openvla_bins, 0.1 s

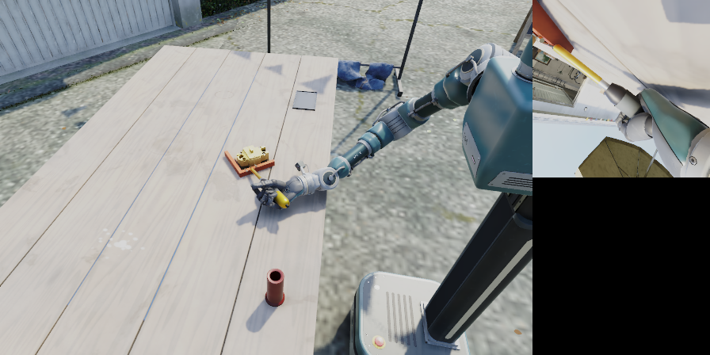R -30 23 982, -77 -30 -57, -52 81 28, 0, tips 10 47 121, 17 51 124, 6 39 72, -10 40 71, -22 38 69. Base. Camera 1538, -1 -73 -69

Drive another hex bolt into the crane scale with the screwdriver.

128 128 128 128 128 128 1 128 128 128 128 128 128 128 128 128 128 128 128 128 128 128 128 128 128
